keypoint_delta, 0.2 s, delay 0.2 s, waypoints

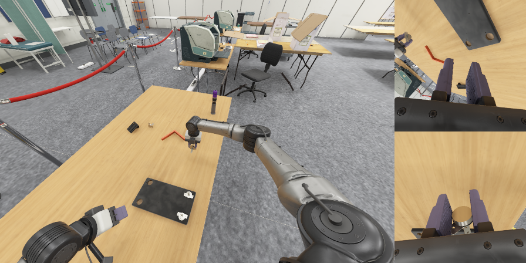R -28 672 528, -6 100 -7, 99 5 -16, 28. L -270 527 110, 27 81 52, -83 47 -30, 22. Base. Head -50 46. Camera 1534, 0 72 69, 100 0 0

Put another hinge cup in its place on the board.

R482485442519487428462481432 L550474567539506468528498480 B500500500 E501501
